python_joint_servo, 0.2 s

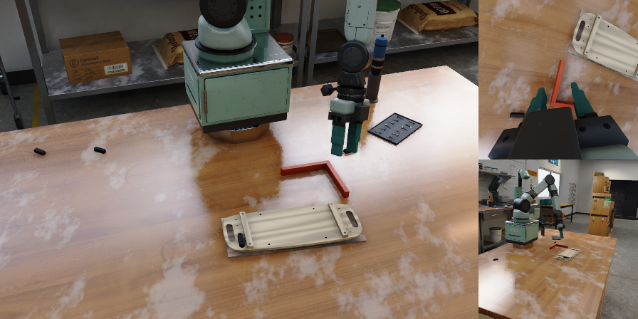R joints -67 47 -27 131 1 0 25, 322 178 854, 31 -15 -94, 35 -90 26, 50. Camera 1178 -361 1541, -77 24 -59, 30 95 0
arm.servo_j([-1.178, 0.823, -0.472, 2.280, 0.021, -0.001, 0.439])
arm.gripper.move(0.050)

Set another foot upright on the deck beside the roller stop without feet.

arm.servo_j([-1.105, 0.797, -0.329, 2.243, 0.094, 0.086, 0.501])
